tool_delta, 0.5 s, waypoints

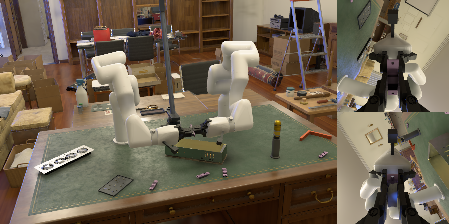R 57 656 1422, 97 0 23, -10 91 41, 16. L 108 652 1442, -97 0 -24, 10 -90 -41, 16. Camera 856, -2 36 93, 100 5 0

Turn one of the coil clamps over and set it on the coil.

R500500499499501500484 L500500500500500500484
